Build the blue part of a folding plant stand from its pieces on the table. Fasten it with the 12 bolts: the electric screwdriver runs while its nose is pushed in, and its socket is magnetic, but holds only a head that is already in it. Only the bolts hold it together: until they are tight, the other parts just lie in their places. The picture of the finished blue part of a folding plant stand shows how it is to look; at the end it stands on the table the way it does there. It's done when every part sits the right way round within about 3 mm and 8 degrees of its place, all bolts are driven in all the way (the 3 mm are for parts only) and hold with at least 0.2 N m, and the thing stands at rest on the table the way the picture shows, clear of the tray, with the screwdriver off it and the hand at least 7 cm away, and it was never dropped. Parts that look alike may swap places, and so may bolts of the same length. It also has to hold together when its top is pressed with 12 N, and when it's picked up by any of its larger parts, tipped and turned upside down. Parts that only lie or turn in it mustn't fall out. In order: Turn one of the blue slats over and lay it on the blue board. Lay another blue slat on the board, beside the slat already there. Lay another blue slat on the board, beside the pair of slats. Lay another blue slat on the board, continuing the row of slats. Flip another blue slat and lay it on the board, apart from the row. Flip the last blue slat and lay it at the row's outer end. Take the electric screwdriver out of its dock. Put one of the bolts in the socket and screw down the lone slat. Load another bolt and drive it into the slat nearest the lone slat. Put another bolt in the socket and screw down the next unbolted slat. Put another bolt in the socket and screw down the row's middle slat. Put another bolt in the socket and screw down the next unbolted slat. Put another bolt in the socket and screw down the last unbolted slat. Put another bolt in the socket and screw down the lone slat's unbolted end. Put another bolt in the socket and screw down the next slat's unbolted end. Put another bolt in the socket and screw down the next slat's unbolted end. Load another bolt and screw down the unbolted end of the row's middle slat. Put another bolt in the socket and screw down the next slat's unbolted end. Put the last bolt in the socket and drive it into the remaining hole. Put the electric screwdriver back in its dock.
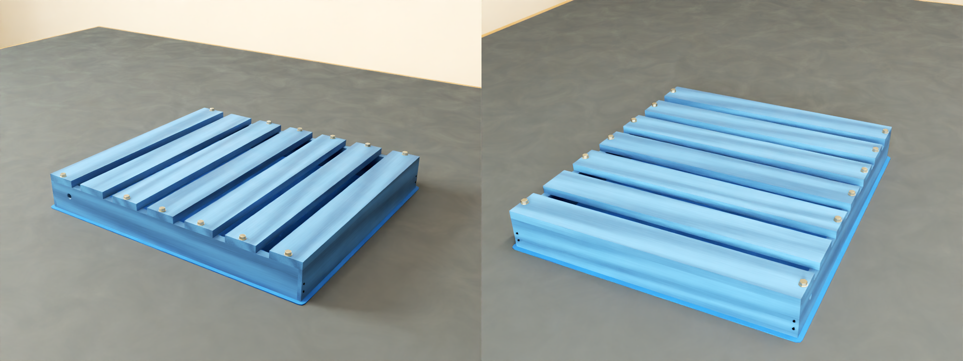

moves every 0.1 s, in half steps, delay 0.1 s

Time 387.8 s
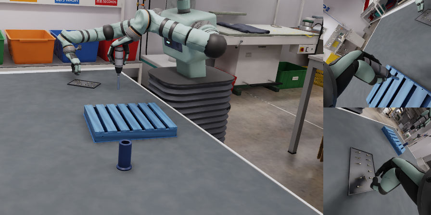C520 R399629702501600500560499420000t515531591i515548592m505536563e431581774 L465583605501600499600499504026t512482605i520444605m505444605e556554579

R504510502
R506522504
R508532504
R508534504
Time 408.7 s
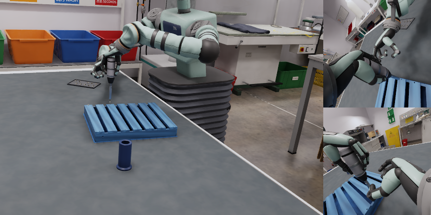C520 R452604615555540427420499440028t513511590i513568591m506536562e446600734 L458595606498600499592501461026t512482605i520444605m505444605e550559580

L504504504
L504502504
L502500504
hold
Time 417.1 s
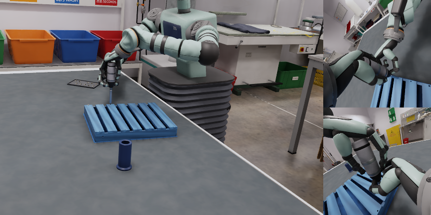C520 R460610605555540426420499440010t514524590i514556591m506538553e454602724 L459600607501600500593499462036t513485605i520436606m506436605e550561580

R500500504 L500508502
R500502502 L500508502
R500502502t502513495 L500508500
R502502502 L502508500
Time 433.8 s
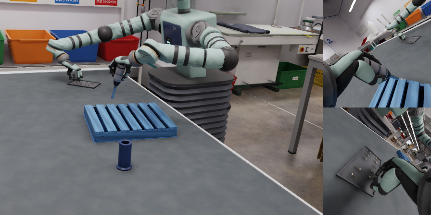C520 R401638695511599497594489467001t515529590i516549591m506537562e431580744 L467594594477592530589533467026t513482604i519444606m506443605e569565581

R504514504
R504506504
R502502504
hold
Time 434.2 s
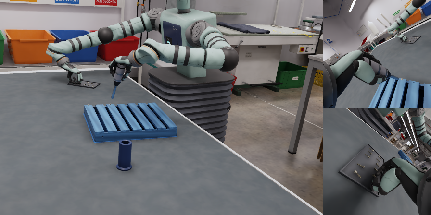C520 R400640695511599497594489467000t515530590i516549591m506537562e432580741 L467594594477592530589533467026t513482604i519444606m506443605e569565581

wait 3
Rt500498501
Rt500498502
R504500504
Rt499504501i500495500e506508490
hold
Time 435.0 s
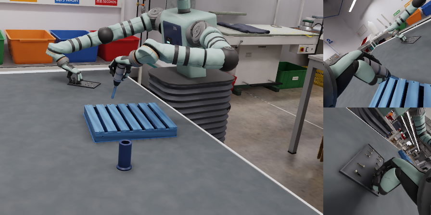C520 R400640695511599497594489467000t515531590i515548592m506537562e432581741 L467594594477592530589533467026t513482604i519444606m506443605e569565581

R506502504t500504501
Rt500500501
Rt500500499i500499499m500500499
R504502504498500500500t501500499m500500497
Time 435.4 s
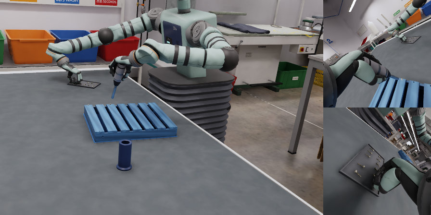C520 R401640695511599497594489467000t514534590i516545591m506537562e432581741 L467594594477592530589533467026t513482604i519444606m506443605e569565581

hold
Rm500500497
Rm500500497
Li498514495
R504500508
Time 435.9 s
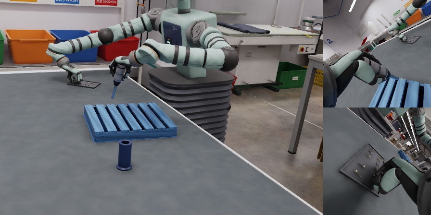C520 R401640695511599497594489467000t514533589i516545590m506537558e432582741 L467594594477592530589533467026t513482604i519444606m506443605e569565581

R506500510
R506500512
R506498512 Lm499513495
hold
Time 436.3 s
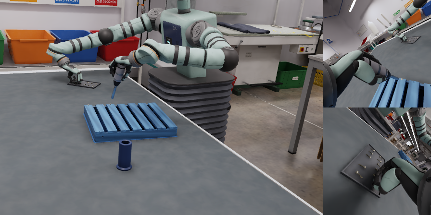C520 R401640696511599497594489467000t514533589i516545590m506537557e432582745 L467594594477592530589533467026t513482604i519444605m506443605e569565581

hold
hold
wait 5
Rt500499500i500501500
hold
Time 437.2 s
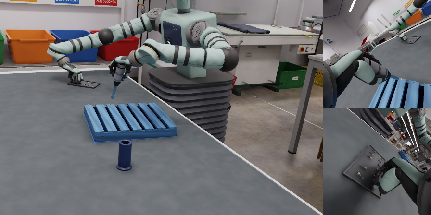C520 R401640697511599497594489467000t515533589i516545590m506537557e432583745 L467594594477592530589533467026t513482604i519444605m506443605e569565581

Rt500497500i500502500
Ri500503500
hold
Rt500498501
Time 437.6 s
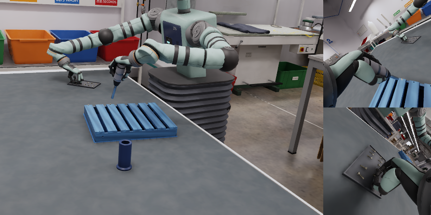C520 R401640697511599497594489467000t515532588i516547590m506537557e432583745 L467594594477592530589533467026t513482604i519444605m506443605e569565581

Rt500498501
R502494504
R502490504t500497501
R502484502t500499501m500500501
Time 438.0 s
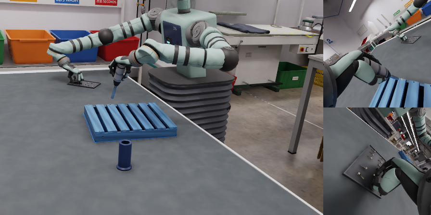C520 R401640697511599497594489467000t515530589i516548590m506537557e431582745 L467594594477592530589533467026t513482604i519444605m506443605e569565581

R502476502i499501501m500500503
R502468500t500500501m500500504
R500464498i499501501
R498466498t500499501
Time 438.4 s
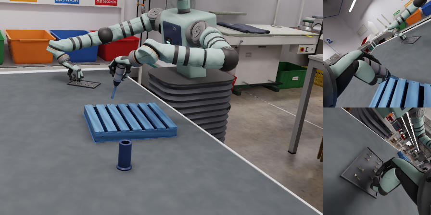C520 R401635696511599497594489467001t515529590i515549591m506537560e430580747 L467594594477592530589533467026t513482604i519444605m506443605e569565581

R498470500i500501500m499500501
R500476500
R502482502m500500501
R502490502
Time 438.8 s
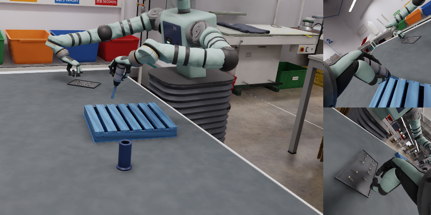C520 R400629695511599497594489467002t515529590i515550591m505537562e429578747 L467594594477592530589533467026t513482604i519444605m506443605e569565581

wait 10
Lt502475492
hold
hold
hold
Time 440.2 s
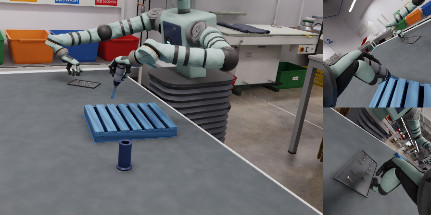C520 R400629695511599497594489467003t514528591i515550591m506537562e429578747 L467594594477592530589533467026t513482604i519444605m506443605e569565581

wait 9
R504496504500502500500
R502496504500504500500t500501500i500499500
R500496504500510500500t500502499
R500496504500516500500t500503499i500498499m500500498
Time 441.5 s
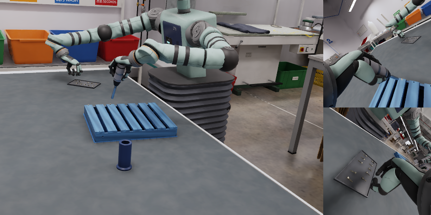C520 R400629696511599496592489463002t515529590i515550591m506537562e429578748 L467594594477592530589533467026t513482604i519444605m506443605e569565581

R502496506500520500500t500500501i500500501m499500500
R500498506500520500500t500499501i500500501m500500501
R500498504498516500500
R502496504498510500500
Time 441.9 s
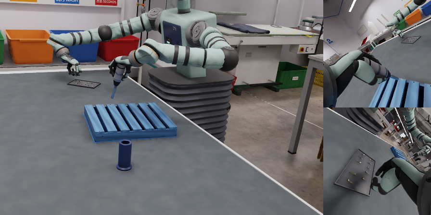C520 R399629696510599495586489450001t514529591i515550592m505537562e429580754 L467594594477592530589533467026t513482604i519444605m506443605e569565581

R502496504500506500500 Li499514496
hold
hold
hold
